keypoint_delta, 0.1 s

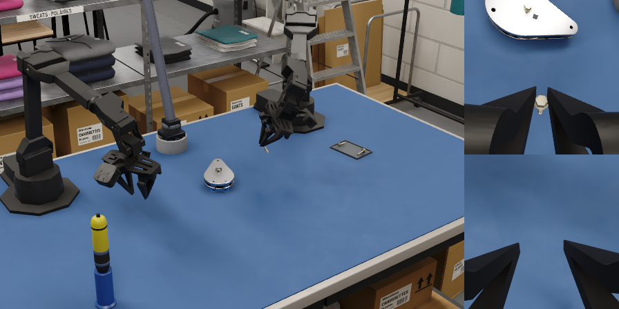R -225 877 1519, 9 98 16, 86 1 -51, 40. L 101 903 1871, -42 90 12, -21 -22 95, 10. Camera 1016, 0 45 89, 100 -1 0

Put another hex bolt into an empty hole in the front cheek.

R500500500500500500500500500 L481504485480490491474486499
